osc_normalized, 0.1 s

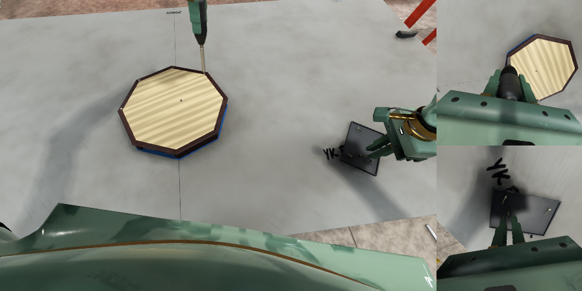R 422 -377 38, 0 1 -100, 100 5 0, 12. L 640 119 203, 0 0 -100, -99 15 0, 36. Base. Camera 174 8 483, 43 6 -90, 14 -99 0

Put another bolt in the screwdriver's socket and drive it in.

[-0.007, 0.034, -0.018, -0.012, -0.014, 0.014, 0.79, -0.006, -0.001, -0.006, 0.000, 0.000, 0.000, 0.74, 0.000, 0.000, 0.000]
